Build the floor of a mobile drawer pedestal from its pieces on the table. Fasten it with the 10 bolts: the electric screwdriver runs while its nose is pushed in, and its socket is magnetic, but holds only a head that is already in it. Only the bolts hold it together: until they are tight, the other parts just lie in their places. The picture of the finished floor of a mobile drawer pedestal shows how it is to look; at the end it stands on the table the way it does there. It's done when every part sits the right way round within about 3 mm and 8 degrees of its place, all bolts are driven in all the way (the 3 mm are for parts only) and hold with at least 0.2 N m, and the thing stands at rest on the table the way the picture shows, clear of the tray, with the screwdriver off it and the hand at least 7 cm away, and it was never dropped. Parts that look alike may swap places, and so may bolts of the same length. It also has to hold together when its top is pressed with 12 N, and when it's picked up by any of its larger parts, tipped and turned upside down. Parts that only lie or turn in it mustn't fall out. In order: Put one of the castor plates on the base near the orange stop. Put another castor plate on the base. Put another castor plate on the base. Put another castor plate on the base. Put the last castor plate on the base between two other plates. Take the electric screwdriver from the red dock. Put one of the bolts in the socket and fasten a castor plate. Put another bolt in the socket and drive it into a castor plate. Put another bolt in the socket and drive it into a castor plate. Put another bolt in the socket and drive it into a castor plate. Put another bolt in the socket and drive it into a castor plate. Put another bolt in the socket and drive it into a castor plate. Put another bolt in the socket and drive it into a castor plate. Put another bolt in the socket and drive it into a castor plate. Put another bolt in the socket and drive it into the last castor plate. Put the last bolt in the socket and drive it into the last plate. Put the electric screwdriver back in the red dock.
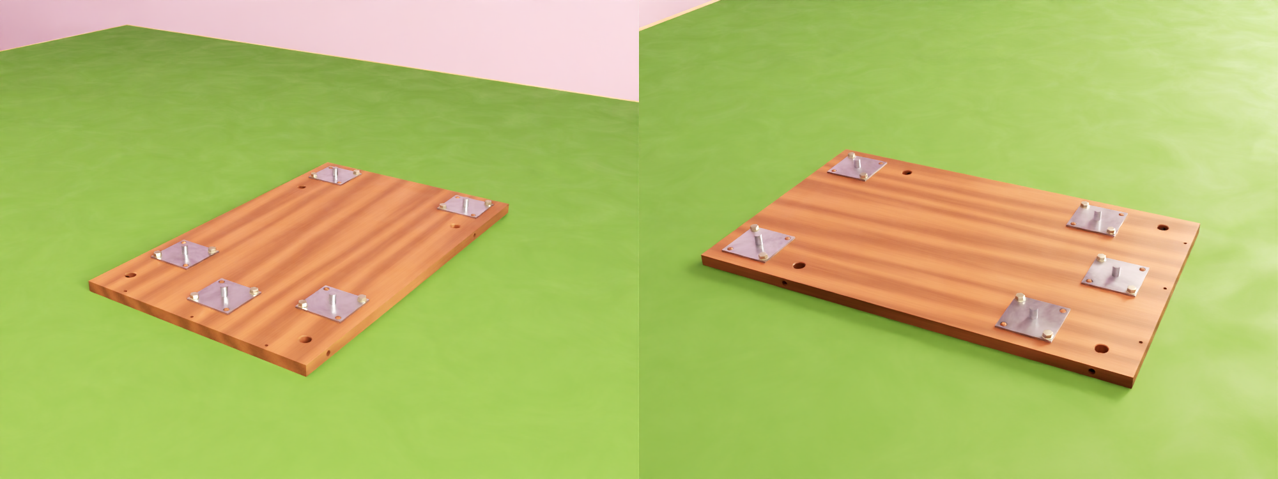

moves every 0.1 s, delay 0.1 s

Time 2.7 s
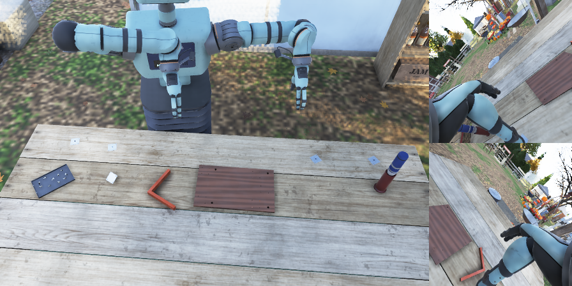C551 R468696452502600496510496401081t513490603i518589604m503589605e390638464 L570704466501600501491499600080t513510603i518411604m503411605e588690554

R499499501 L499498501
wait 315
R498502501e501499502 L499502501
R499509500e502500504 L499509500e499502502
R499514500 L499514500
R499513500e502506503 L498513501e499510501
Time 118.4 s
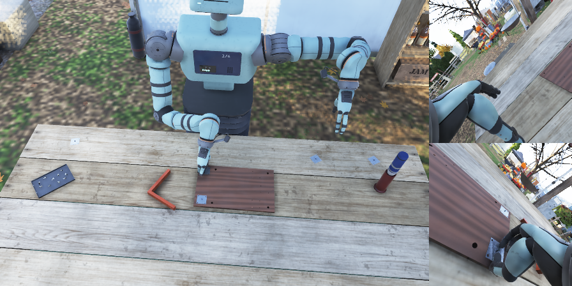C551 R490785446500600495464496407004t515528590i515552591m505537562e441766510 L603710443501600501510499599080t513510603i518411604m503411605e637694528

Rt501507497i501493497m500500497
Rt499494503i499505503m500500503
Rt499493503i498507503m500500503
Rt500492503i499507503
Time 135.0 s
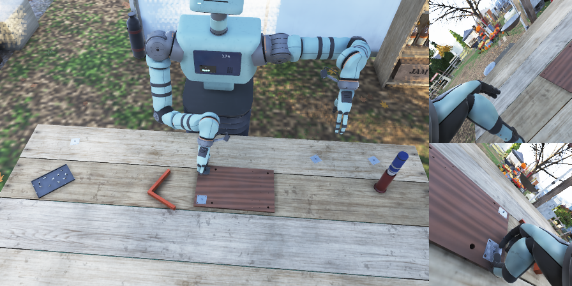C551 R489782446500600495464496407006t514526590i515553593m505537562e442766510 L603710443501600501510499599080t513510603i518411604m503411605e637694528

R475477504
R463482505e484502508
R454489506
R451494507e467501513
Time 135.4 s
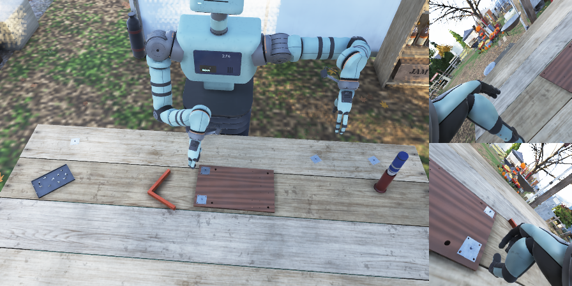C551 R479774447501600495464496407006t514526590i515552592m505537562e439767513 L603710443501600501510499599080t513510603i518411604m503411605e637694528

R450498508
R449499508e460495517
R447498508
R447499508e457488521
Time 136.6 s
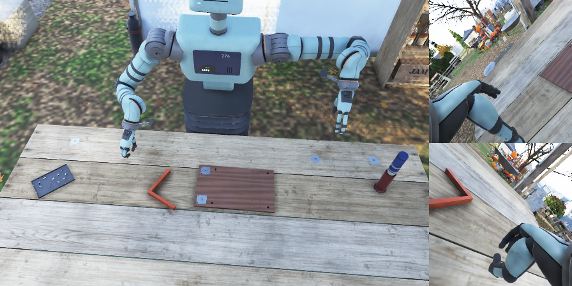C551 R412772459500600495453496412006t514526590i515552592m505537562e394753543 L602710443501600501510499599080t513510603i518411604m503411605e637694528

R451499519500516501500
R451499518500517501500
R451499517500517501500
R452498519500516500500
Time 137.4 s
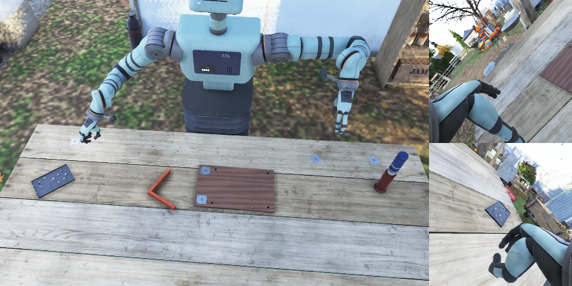C551 R369771475499600495418496443006t514526590i515552592m505537562e391746561 L602710443501600501510499599080t513510603i518411604m503411605e637694528

R459504523500516501500
R464510521500514501500e500497506
R470515518500511501500
R478515513500508501500
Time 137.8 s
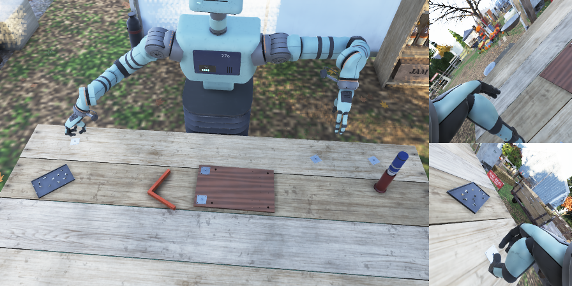C551 R351774484497600496407496464006t514526590i515552592m505537562e391744564 L602710443501600501510499599080t513510603i518411604m503411605e637694528

R487512508500505501500
R495506504
hold
hold
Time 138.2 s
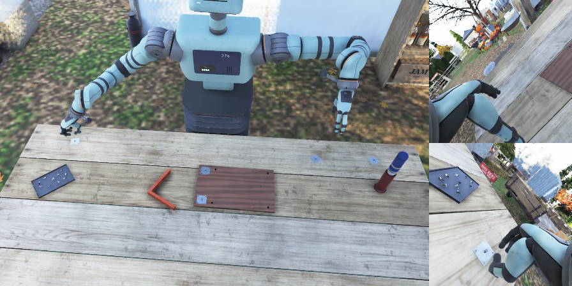C551 R344779488496600496404495471006t514526590i515552592m505537562e391745565 L602710443501600501510499599080t513510603i518411604m503411605e637694528

hold
hold
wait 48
R500500500
R500504497
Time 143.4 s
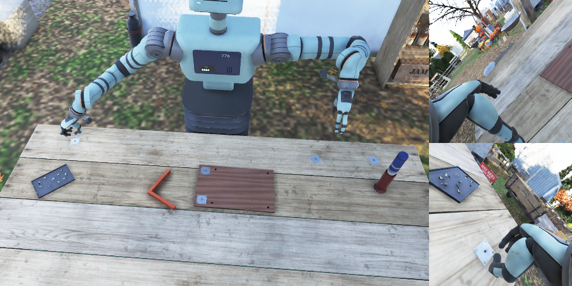C551 R344779488496600496404495471006t514526590i515552592m505537562e391745565 L602710443501600501510499599080t513510603i518411604m503411605e637694528

R501508495
R501511494
R502511496
R501508498
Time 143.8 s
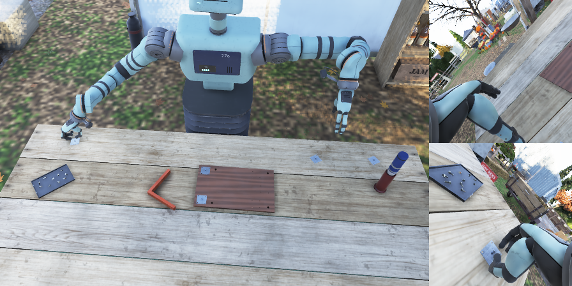C551 R345784485496600497404495471006t514526590i515552592m505537562e392746562 L602710443501600501510499599080t513510603i518411604m503411605e637694528

R500506500
R500505501
hold
R501500501
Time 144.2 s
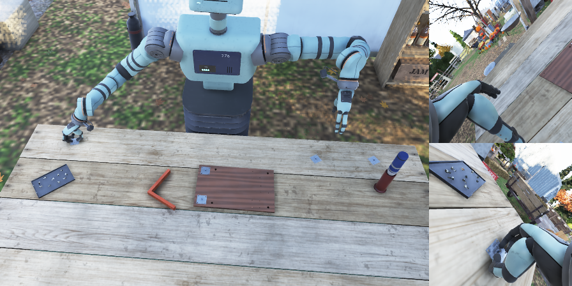C551 R345787485496600496404495471006t514526590i515552591m505537562e393748562 L602710443501600501510499599080t513510603i518411604m503411605e637694528

hold
hold
hold
Ri500501501
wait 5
R499499501
hold
R499499501i499501501
hold
R499500501
hold
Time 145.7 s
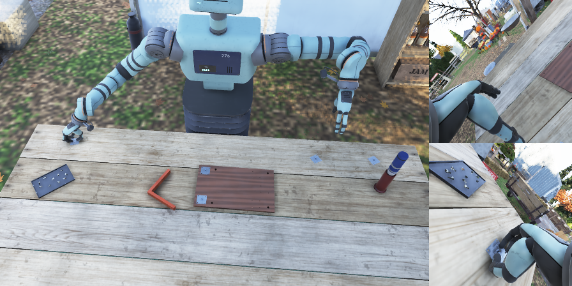C551 R345787485496600496404495471006t514526590i515552591m505537562e393747562 L602710443501600501510499599080t513510603i518411604m503411605e637694528

hold
hold
hold
Ri499502502
hold
hold
Ri499503502
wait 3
Rt500505500i500496500
Ri500495500
Ri501495500
Rt500503500i500495500
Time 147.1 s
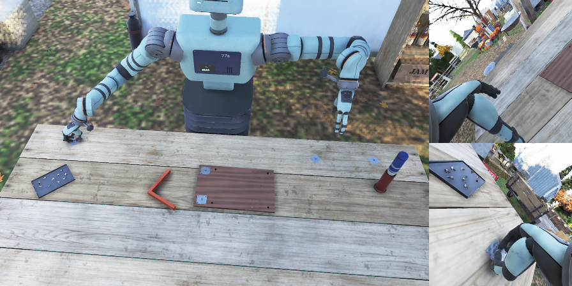C551 R345787485496600496404495471000t514530590i515548591m505537562e393747562 L602710443501600501510499599080t513510603i518411604m503411605e637694528

Rt500500501i500496500
Rt500499500i500499500
Rt500499499m500500499
Rm500500498
R501500501m500500497
hold
Rt500501500i500499500
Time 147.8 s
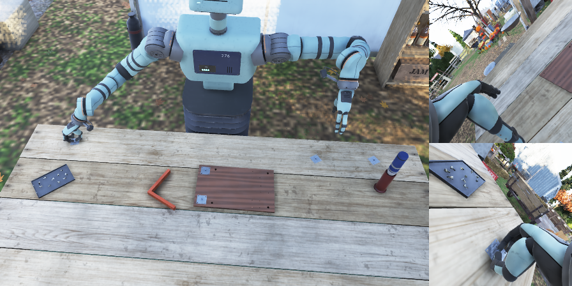C551 R345787485496600496404495471000t514530590i516546591m505537559e393747562 L602710443501600501510499599080t513510603i518411604m503411605e637694528

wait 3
R500499501
R500497501i500499500
R500492501
R500487500t500501500
R499487501
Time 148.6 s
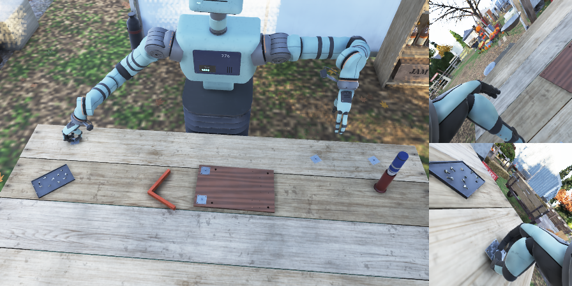C551 R345786485496600496404495471000t514530590i516546591m505537559e393747562 L602710443501600501510499599080t513510603i518411604m503411605e637694528

R500489501i500498500
R500492501
Rt500502499i500498499
hold
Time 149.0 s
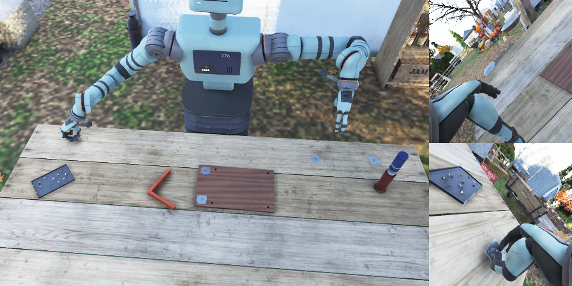C551 R344781485496600496404495471000t514530590i516545592m505537559e392746562 L602710443501600501510499599080t513510603i518411604m503411605e637694528

hold
hold
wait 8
Rt501502500
hold
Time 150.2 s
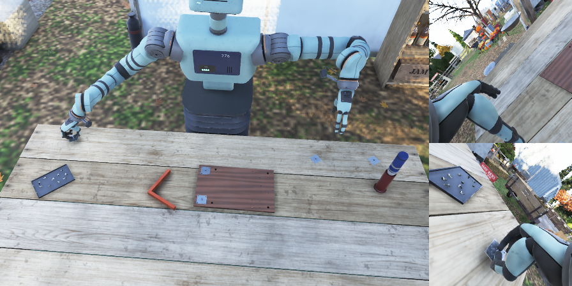C551 R344781485496600496404495471000t514531590i516545591m505537559e392746562 L602710443501600501510499599080t513510603i518411604m503411605e637694528

hold
hold
R504495500500498500500
R510490498500496500500
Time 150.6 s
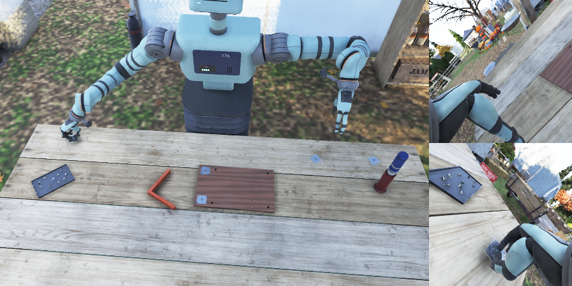C551 R345781485496600496404495471000t515531591i516545591m505537559e392746562 L602710443501600501510499599080t513510603i518411604m503411605e637694528

R519486494500492500500
R528485489500487499500
R537488485500483499500
R543494483500481500500e498498502
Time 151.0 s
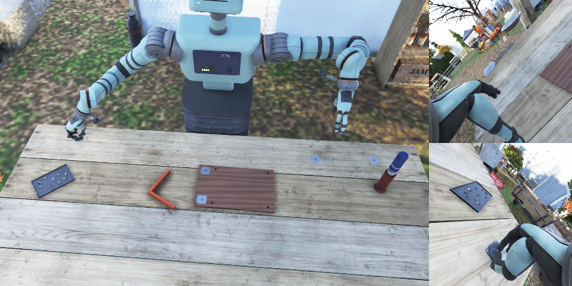C551 R355776481497600496410495456000t515531591i516545591m505537559e391745563 L602710443501600501510499599080t513510603i518411604m503411605e637694528

R546497483500480500500
R547498483500479499500
R548499483500479499500
R549500483500479499500
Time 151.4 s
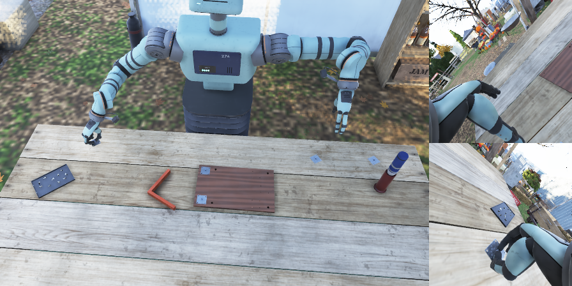C551 R375775474498600496428495431000t515531591i516545591m505537559e391745563 L602710443501600501510499599080t513510603i518411604m503411605e637694527

R550501483500480499500
R551502483500480499500
R551502484500479499500
R550500485499479499500
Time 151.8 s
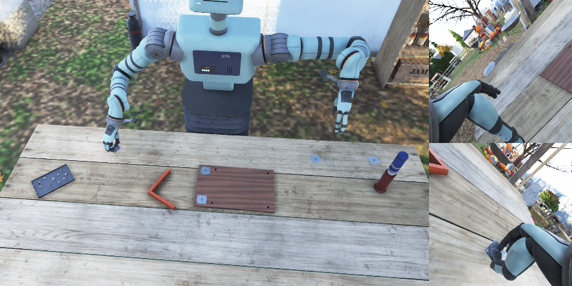C551 R400776466499600496456496410000t515531591i516545591m505537559e391748556 L602710443501600501510499599080t513510603i518411604m503411605e637694527

R548498486499479499500t500501499
R548497486500479499500
R548498487500479499500
R549500487500479499500
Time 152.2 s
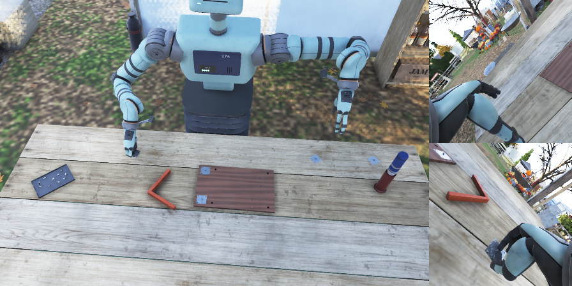C551 R418776461500600495482495402000t515531590i516545591m505537559e391750549 L602710443501600501510499599080t513510603i518411604m503411605e637694528

R550500487500479498500
R550498487500479498500
R548497488500479499500
R548497489500479499500
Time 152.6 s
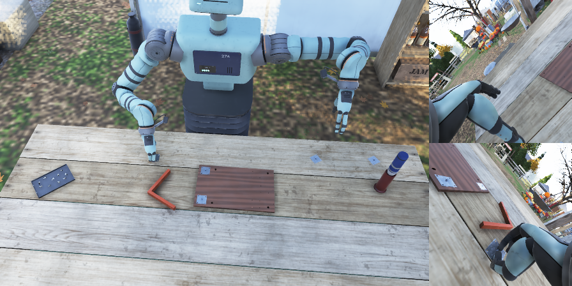C551 R439776455502600496514496401000t515531590i516545591m505537559e393753535 L602710443501600501510499599080t513510603i518411604m503411605e637694528

R549498490500479499500e517506467
R550499491500479499500
R552500492500479499500
R552500492500479499500
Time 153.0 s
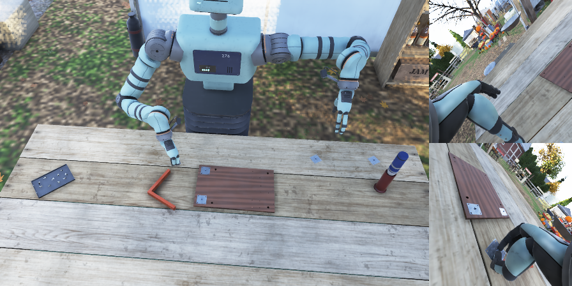C551 R460776451503600497544496410000t515531590i516545591m505537559e400756520 L603710443501600501510499599080t513510603i518411604m503411605e637694528

R551499492500479499500
R550499493499479499500e527501468
R550499494499479499500
R551499494500479499500
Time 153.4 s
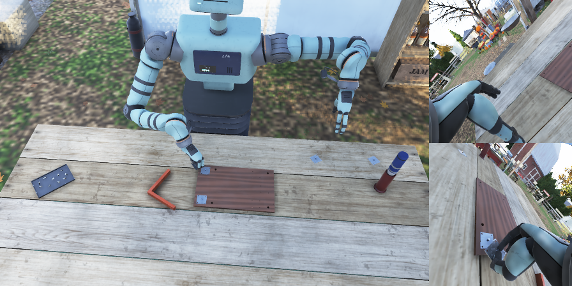C551 R482777447504600498570496429000t515531590i516545591m505537559e411757505 L603710443501600501510499599080t513510603i518411604m503411605e637694528

R551498494500479499500
R549498495500479499500e534492472
R548499495500480500500
R550500495499480499500
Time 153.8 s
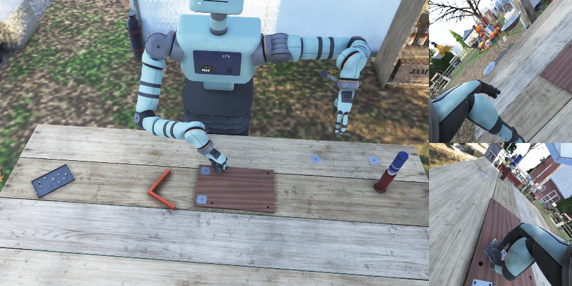C551 R504777444504600500589496455000t515531590i516545591m505537559e425754491 L603710443501600501510499599080t513510603i518411604m503411605e637694528

R551501496499479499500e536481472
R550501498500480499500e533471468
R546504496500481499500
R542508494499482499500
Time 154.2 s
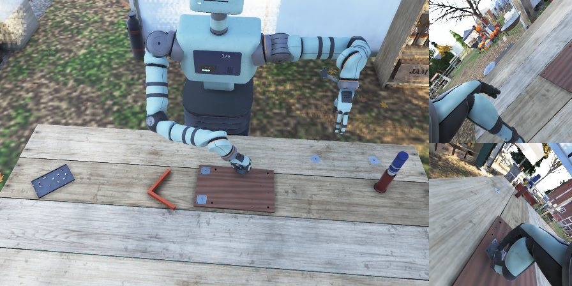C551 R525778441504600502599496484000t515531590i516545591m505537559e440745478 L603710443501600501510499599080t513510603i518411604m503411605e637694528

R532509497499487499500
R521508500499491499500
R511504501
R503500501500499500500
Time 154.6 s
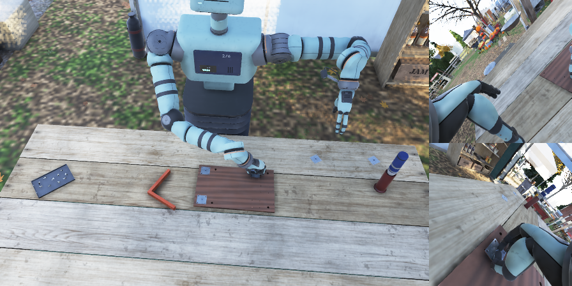C551 R538783439504600502600496502000t515531590i516545591m505537559e456739475 L603710443501600501510499599080t513510603i518411604m503411605e637693528

R499499501
hold
hold
hold
hold
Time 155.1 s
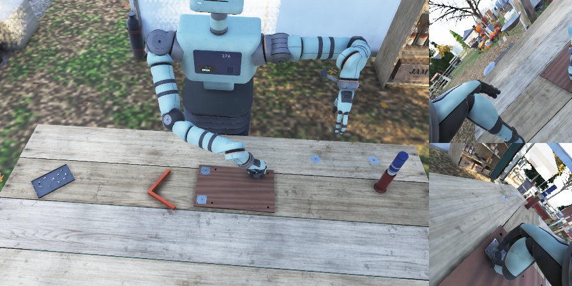C551 R538783439504600502600496503000t515531590i516545591m505537559e457739475 L603710443501600501510499599080t513510603i518411604m503411605e637693528

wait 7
Re500497497
R500499501500498500500
R501500501e501495496
R501501502500498499500
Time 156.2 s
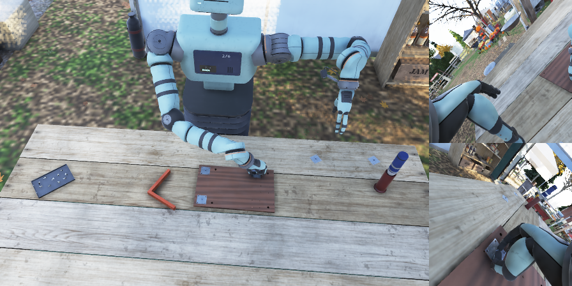C551 R538783439504600503600496504000t515531590i516545591m505537559e457737474 L603710443501600501510499599080t513510603i518411604m503411605e637694528

R499502502e500496498
R499501502500499500500
R499500501t499501500
R499500502
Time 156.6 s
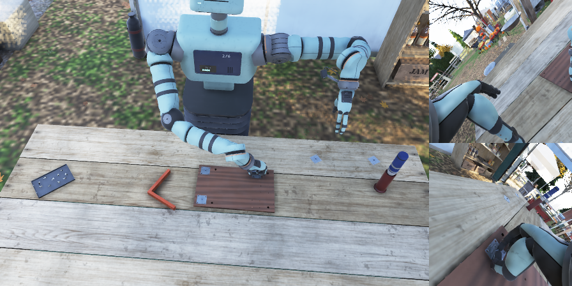C551 R539784439504600503600496506000t515531590i516545591m505537559e457736473 L603710443501600501510499599080t513510603i518411604m503411605e637693528

hold
hold
R500499501t501501499
hold
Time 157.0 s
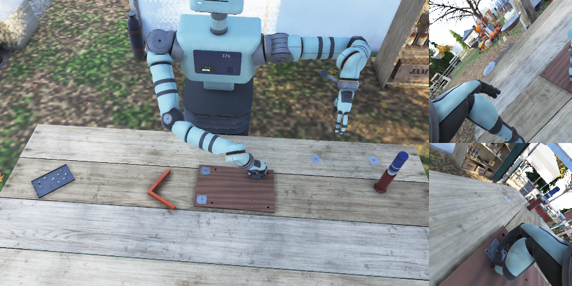C551 R539785439504600503600496506000t514531590i516544591m506537559e457737473 L603710443501600501510499599080t513510603i518411604m503411605e637693528

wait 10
Ri500501500
Rt500498501i499505501m500500502
Rt500496501i499508501m500500503
Ri499508501m500500503
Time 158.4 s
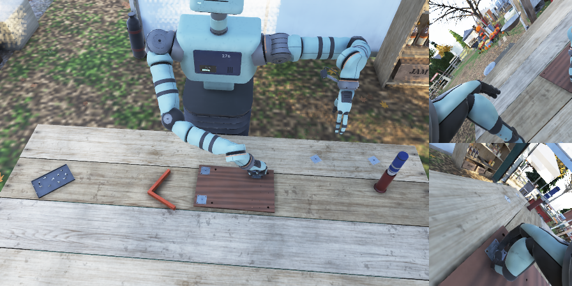C551 R539785439504600503600496506000t514530590i516546591m505537560e457737473 L603710443501600501510499599080t513510603i518411604m503411605e637693528

Rt500496500i499506500
Ri499504500
Rt500497500
Rt500499500
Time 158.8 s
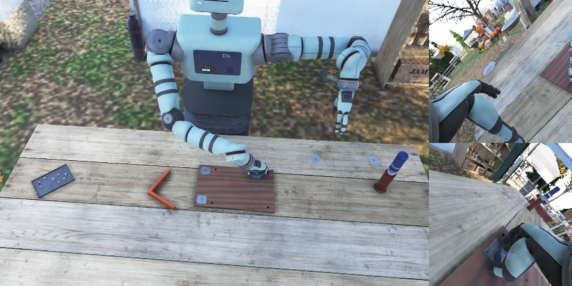C551 R539785439504600503600496506006t514526590i515554591m505537562e457737473 L603710443501600501510499599080t513510603i518411604m503411605e637693528

Ri500501501
Rt500503499i500499500
Rt501507498i501495498m500500498
Rt501510496i501491496m500500497
Rt501509496i501491496
R499498501t500496502i499503502m500500502
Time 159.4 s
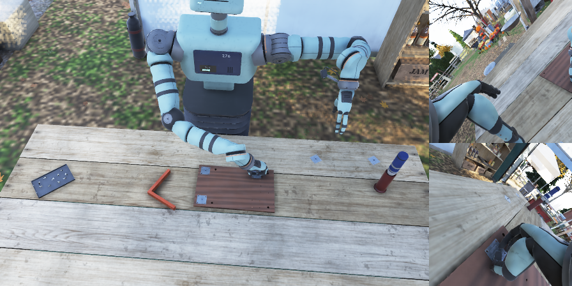C551 R539785439504600503600496506000t515531589i515549589m505537561e457737473 L603710443501600501510499599080t513510603i518411604m503411605e637693528

Rt500493503i499506504
Rt500492503i499507504
Ri500503501
hold
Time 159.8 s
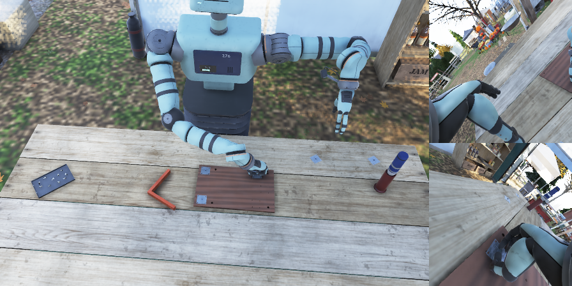C551 R539785439504600503600496506004t515528590i515551591m505537562e457736473 L603710443501600501510499599080t513510603i518411604m503411605e637693528

Rt500497501
Ri499501501
hold
Rt500498502
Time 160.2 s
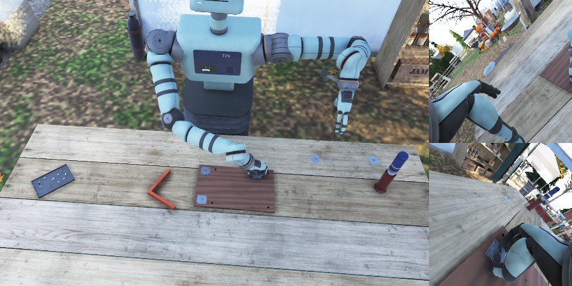C551 R539784439504600503600496506007t515526590i515553592m505537563e457736473 L603710443501600501510499599080t513510603i518411604m503411605e637693528

hold
hold
Rt500499501
hold
hold
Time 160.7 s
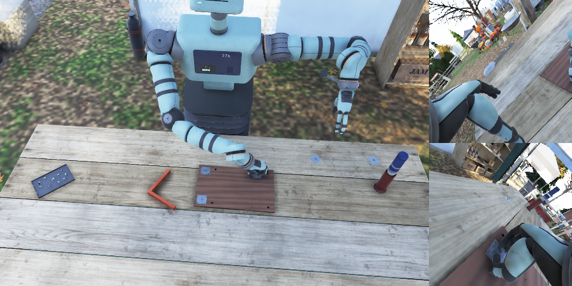C551 R539784439504600503600496506007t515526591i515553592m505537563e457736473 L603710443501600501510499599080t513510603i518411604m503411605e637693528

hold
Rt500500501
Ri499500500
hold
Ri500499500
Rt499500501
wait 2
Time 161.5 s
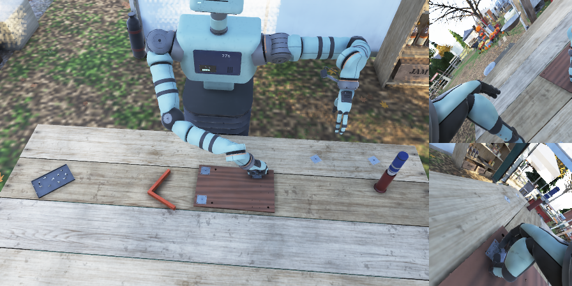C551 R539784439504600503600496506006t515526591i515552592m505537562e457736473 L603710443501600501510499599080t513510603i518411604m503411605e637693528

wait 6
Rt500499501
hold
Ri500500499
hold
hold
Rt501499500
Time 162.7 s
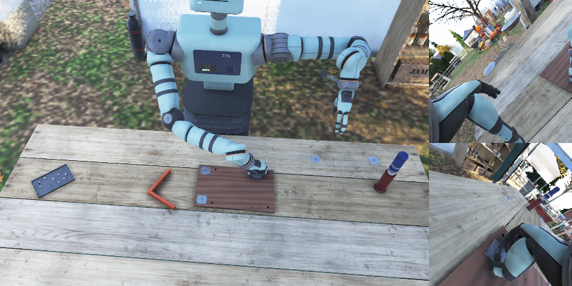C551 R539784439504600503600496506005t514527591i515552591m505537563e457736473 L603710443501600501510499599080t513510603i518411604m503411605e637693528

Ri500500501
hold
Rt500499501
hold
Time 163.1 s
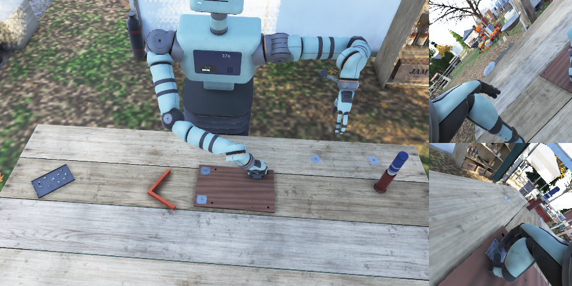C551 R539784439504600503600496506005t515526590i515552591m505537562e457736473 L603710443501600501510499599080t513510603i518411604m503411605e637693528

hold
Ri500501500
hold
hold
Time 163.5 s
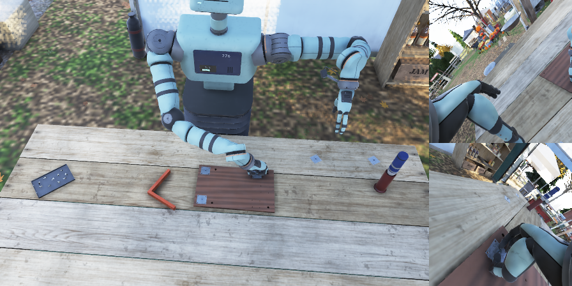C551 R539784439504600503600496506005t515527590i515552591m505537563e457736473 L603710443501600501510499599080t513510603i518411604m503411605e637693528

hold
hold
hold
Ri499500501
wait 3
